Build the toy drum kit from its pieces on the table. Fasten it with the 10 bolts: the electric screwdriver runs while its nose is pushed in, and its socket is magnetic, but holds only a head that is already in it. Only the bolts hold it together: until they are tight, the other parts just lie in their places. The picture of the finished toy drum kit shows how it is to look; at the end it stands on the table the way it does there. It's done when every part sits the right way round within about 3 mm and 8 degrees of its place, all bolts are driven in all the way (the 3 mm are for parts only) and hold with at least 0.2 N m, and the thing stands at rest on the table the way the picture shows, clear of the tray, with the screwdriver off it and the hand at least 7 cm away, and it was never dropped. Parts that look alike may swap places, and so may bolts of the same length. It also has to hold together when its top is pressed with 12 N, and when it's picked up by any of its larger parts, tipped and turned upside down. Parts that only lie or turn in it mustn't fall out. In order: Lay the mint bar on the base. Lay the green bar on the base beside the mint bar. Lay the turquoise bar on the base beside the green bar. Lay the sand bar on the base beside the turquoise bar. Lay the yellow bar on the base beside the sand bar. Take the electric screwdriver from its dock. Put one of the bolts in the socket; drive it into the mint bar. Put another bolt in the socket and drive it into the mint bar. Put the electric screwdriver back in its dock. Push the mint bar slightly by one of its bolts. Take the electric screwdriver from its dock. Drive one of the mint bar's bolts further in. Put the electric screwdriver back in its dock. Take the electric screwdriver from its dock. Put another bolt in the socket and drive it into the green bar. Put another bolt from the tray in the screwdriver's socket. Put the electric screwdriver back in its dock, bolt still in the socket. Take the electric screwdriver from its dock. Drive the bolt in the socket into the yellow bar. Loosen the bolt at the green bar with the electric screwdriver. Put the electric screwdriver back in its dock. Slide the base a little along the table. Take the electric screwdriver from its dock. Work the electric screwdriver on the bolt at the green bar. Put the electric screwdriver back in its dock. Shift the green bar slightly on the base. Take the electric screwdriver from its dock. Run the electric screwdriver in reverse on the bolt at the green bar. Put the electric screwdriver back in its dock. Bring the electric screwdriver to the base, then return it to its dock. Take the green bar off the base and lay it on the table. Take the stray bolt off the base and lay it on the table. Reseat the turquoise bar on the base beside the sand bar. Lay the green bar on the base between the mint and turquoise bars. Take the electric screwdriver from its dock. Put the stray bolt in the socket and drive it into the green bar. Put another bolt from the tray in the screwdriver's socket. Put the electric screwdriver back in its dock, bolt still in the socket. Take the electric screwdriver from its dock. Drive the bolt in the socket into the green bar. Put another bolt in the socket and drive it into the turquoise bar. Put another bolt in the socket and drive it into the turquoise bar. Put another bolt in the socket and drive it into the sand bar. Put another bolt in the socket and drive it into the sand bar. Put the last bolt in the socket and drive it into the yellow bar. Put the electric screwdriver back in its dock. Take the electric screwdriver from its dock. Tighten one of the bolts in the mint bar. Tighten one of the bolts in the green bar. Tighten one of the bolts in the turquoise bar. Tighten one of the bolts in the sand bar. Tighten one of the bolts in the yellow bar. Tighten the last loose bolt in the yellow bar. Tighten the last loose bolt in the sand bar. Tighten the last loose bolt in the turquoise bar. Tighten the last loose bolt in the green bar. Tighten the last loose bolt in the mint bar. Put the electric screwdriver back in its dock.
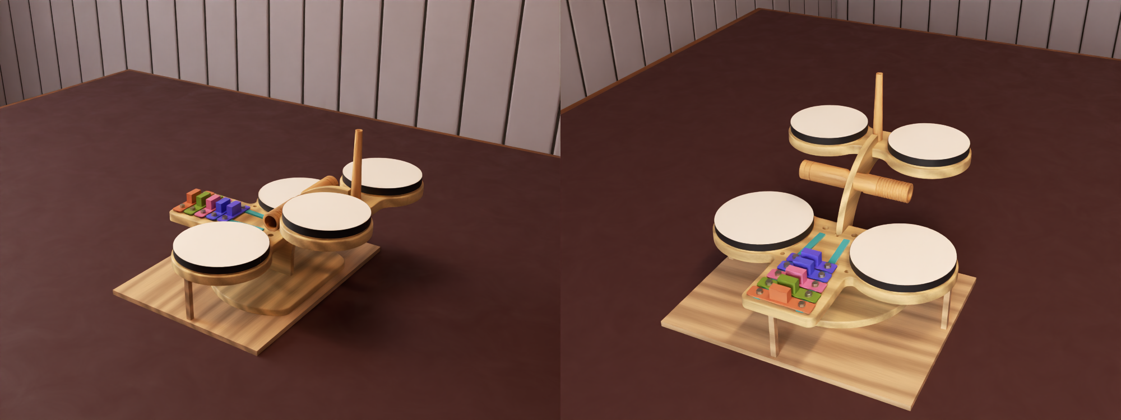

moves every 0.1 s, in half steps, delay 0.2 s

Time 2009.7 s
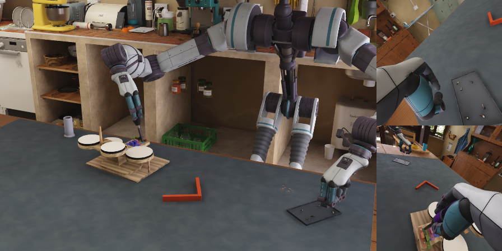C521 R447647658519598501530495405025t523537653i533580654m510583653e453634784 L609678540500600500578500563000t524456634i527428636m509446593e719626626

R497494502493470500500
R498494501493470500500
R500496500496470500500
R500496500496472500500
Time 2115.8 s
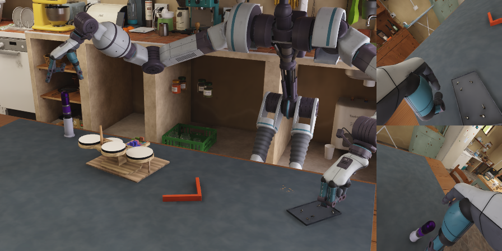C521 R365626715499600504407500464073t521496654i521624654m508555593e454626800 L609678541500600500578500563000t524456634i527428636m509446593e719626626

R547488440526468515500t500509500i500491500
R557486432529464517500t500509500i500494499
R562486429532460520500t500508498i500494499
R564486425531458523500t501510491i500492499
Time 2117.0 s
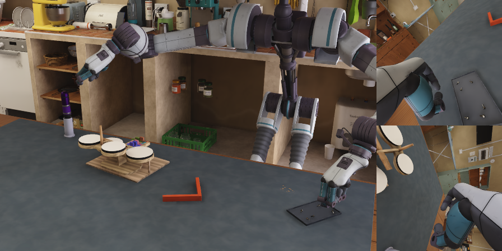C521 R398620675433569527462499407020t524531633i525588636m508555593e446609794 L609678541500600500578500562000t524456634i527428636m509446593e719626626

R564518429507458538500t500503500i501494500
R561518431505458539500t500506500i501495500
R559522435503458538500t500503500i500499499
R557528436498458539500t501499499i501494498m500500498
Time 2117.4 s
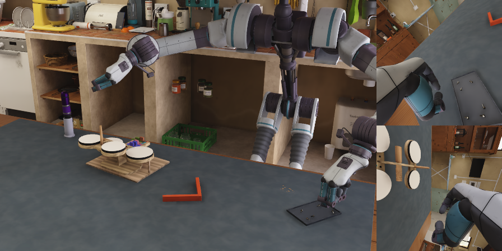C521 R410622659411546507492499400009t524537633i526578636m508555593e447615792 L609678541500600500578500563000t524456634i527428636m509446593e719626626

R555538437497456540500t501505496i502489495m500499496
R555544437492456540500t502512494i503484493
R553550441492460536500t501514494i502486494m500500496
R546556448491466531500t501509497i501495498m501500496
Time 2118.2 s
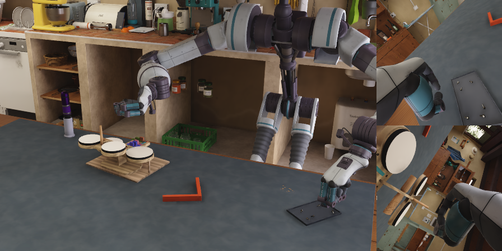C521 R430639635408501460540500408000t525543632i527573635m509554590e454632793 L609678540500600500578500563000t524456634i527428636m509446593e719626626

R498540497
R497536499m500500502
R497530499
R498522501
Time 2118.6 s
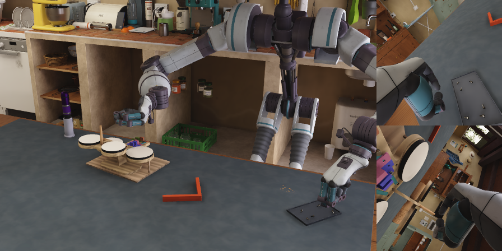C521 R430646634409500459541500409003t524541633i527575635m509554593e458638794 L609678541500600500578500563000t524456634i527428636m509446593e719626626

R500512500
hold
hold
hold
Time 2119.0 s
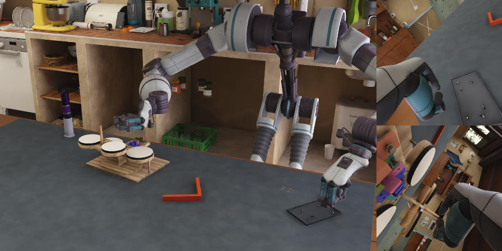C521 R430649634409500459541500409003t524541633i527575635m509554593e459641794 L609678541500600500578500562000t524456634i527428636m509446593e719626626

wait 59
R500494500
R500484500t500498500i500502500
R501472502502498496500t500495500i500506500
R503464505505496490500i499506500
R507462512512492478500
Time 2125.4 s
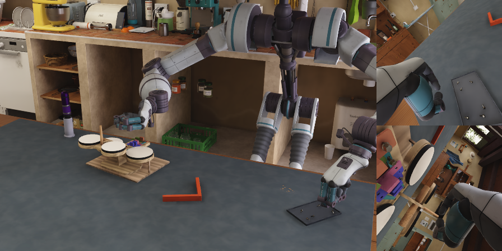C521 R430647634409501458542500409004t524540633i527576635m509554593e457638794 L609678541500600500578500562000t524456634i527428636m509446593e719626626

R512468519518488468500
R511476521522486463500
R511484521524484459500
R509488522524484459500
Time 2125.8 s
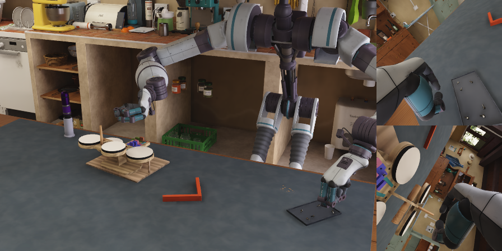C521 R432641637413520454547501412011t524537633i526581635m509554593e449616798 L609678541500600500578500562000t524456634i527428636m509446593e719626626

R505490520523486462500
R506494517522488467500
R507494515520488468500
R505498516522486467500
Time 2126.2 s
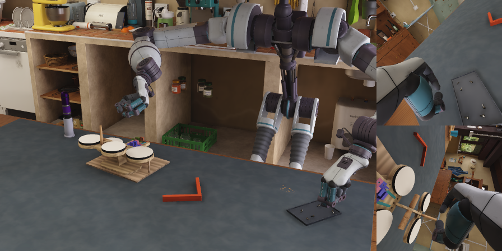C521 R434640641427548452556501417011t524536633i526581635m509554593e445596800 L609678541500600500578500563000t524456634i527428636m509446593e719626626

R505502516525486468500
R506506517525486468500
R508510516527486467500
R506518517532484464500e492522468
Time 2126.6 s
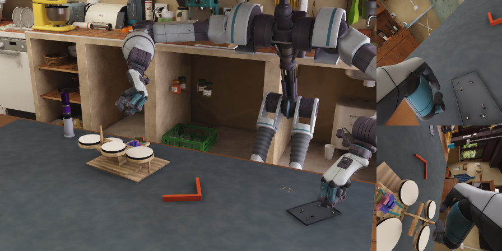C521 R437641645444570455564501423011t524536633i526581635m509554593e445592800 L609678541500600500578500562000t524456634i527428636m509446593e719626626

R508526516538482460500
R512534519545480455500
R513540520548480456500
R511546517547480462500
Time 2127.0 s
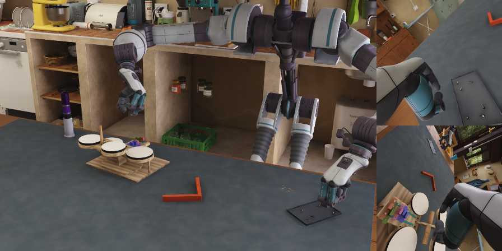C521 R439645649470590469572501431011t524536633i526581635m509554593e443599791 L609678541500600500578500562000t524456634i527428636m509446593e719626626

R507548512540484470500
R507550507530488479500
R505550504519494488500
R504548502508498495500
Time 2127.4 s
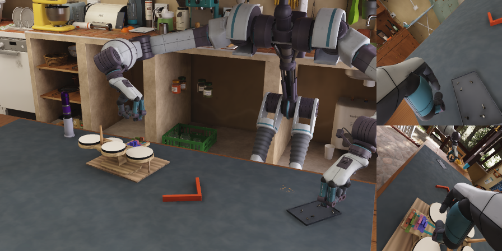C521 R442655654496600494581500441011t524536633i526581635m509554593e442610776 L609678540500600500578500563000t524456634i527428636m509446593e719626626

R501540502
R501528502
R501516502
R500508500
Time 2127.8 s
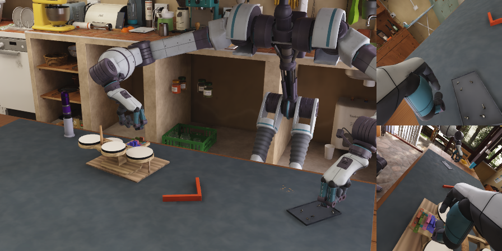C521 R443664655500600500582500443011t524536633i526581635m509554593e443613774 L609678541500600500578500562000t524456634i527428636m509446593e719626626

hold
hold
hold
hold
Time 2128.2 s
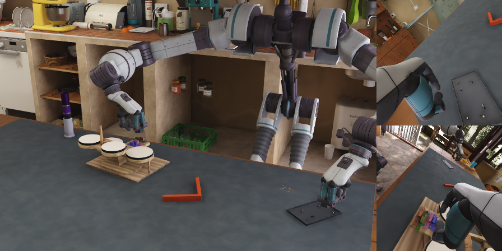C521 R443665655500600500582500443011t524536633i526581635m509554593e443614775 L609678541500600500578500562000t524456634i527428636m509446593e719626626

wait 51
Rt500498502i500501503
Rt500491510i497511512
Rt501479519i496529519
Rt500464518i497540513
Rt498464509i499532504
Rt497475500i500514499
Rt497488498i500506499
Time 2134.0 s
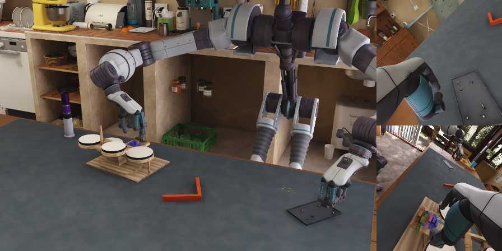C521 R443665655500600500582500443069t524499655i521623654m509554593e443614775 L609678541500600500578500562000t524456634i527428636m509446593e719626626

Rt498494498
hold
Rt500499500
Rt501505502i500497501
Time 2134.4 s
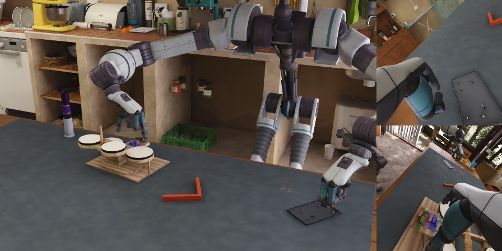C521 R443665655500600500582500443084t521486652i521627653m509554593e443614775 L609678541500600500578500562000t524456634i527428636m509446593e719626626

Rt500508501i500494501
Rt500511501i500491501
Rt500512500i500490500
Ri500490500
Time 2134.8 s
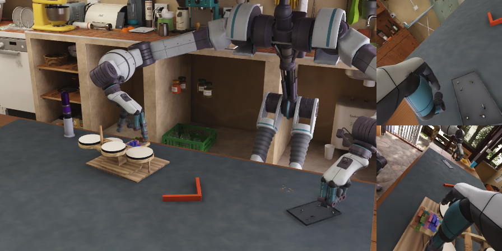C521 R443665655500600500582500443074t521493653i522620655m509554593e443614775 L609678541500600500578500562000t524456634i527428636m509446593e719626626

Ri500490500
Rt500501499i500490500
Rt500505500i500490500
Rt500508500i500490500
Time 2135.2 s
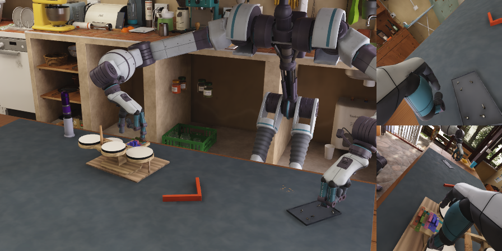C521 R443665655500600500582500443058t522503653i522608655m509554593e443614775 L609678541500600500578500562000t524456634i527428636m509446593e719626626

Rt500510500i500490500
Rt500510500i500489500
Rt500510500i501489500
Rt500510500i501489500
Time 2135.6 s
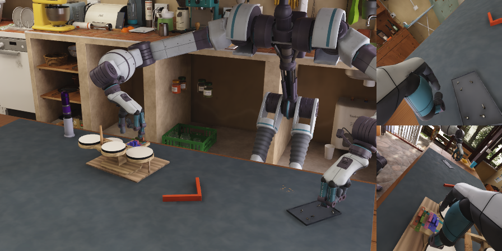C521 R443665655500600500582500443043t522512654i522595655m509554593e443614775 L609678541500600500578500562000t524456634i527428636m509446593e719626626

Rt500510500i501489500
Rt500510500i501494500
Rt500511500i501495500
Rt500511500
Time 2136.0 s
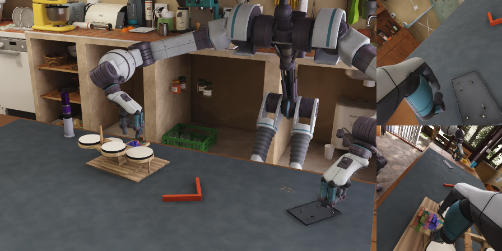C521 R443665655500600500582500443021t521526654i523581655m509554593e443614775 L609678541500600500578500562000t524456634i527428636m509446593e719626626

Rt500501499i500497499
Rt500503499i500494499m500500497
Rt500503499m500499496
Rm500500496
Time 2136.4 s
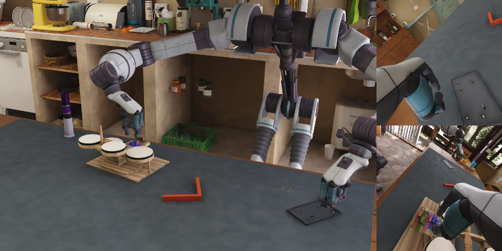C521 R443665655500600500582500443012t522533653i524577654m509554593e443614775 L609678541500600500578500562000t524456634i527428636m509446593e719626626

Rm500500496
Rm500500496
Rt500501500m500500496
Rt499502501i499505501m500500506
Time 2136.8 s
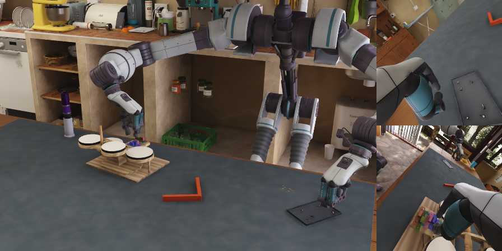C521 R443665655500600500582500443007t522537653i524573654m509554587e443614775 L609678541500600500578500562000t524456634i527428636m509446593e719626626

hold
hold
hold
hold
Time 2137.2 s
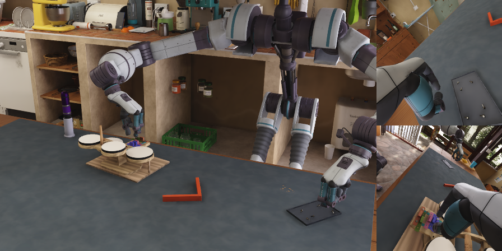C521 R443665655500600500582500443007t521538653i523577655m509554592e443614775 L609678541500600500578500562000t524456634i527428636m509446593e719626626

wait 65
R501500502t500498500i500501500
R503502505500502500500i500502500
R505502511500506500500
R508504521500510500500
R510506527500512500500e500472542
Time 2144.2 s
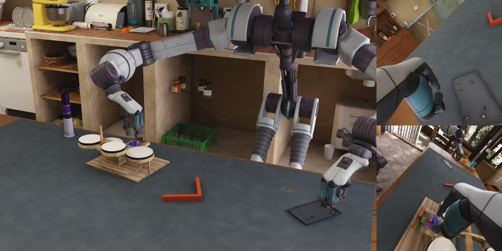C521 R444666656500600500581500441009t521537653i523579655m509554592e443613776 L609678540500600500578500562000t524456634i527428636m509446593e719626626

R510508531500512500500
R509508530500510500500
R509514522500508500500
R505514511
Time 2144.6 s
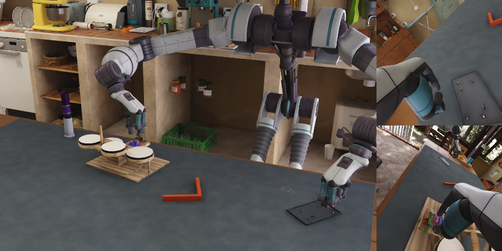C521 R446667662500600500576501435010t521537654i523579655m509554592e443608785 L609678541500600500578500562000t524456634i527428636m509446593e719626626

R501512506499502498500
R499508503
R500504500
hold
